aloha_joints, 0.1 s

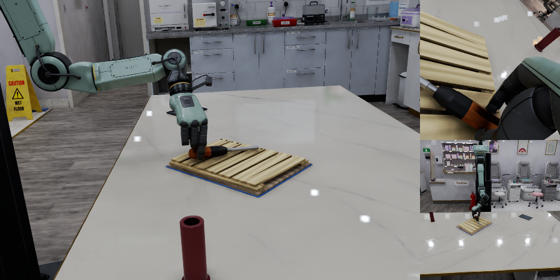R joints -21 9 87 -37 -89 80, 571 63 46, 0 0 -100, 50 -87 0, 12, tips 20 35 148, 21 78 150, 9 54 76, -13 51 68. Torso joints 721. Base. Camera 870 -999 445, -23 92 -32, 97 22 -5
[-0.372, 0.154, 1.516, -0.641, -1.560, 1.392, 0.10, 0.020, 0.035, 0.148, 0.021, 0.078, 0.150, 0.009, 0.054, 0.076, -0.013, 0.051, 0.068, 0.721, 0.000, 0.000, 0.000]

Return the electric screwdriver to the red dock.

[-0.371, 0.161, 1.553, -0.641, -1.595, 1.365, 0.00, 0.021, 0.048, 0.145, 0.023, 0.064, 0.146, 0.009, 0.054, 0.076, -0.013, 0.052, 0.068, 0.721, 0.000, 0.000, 0.000]
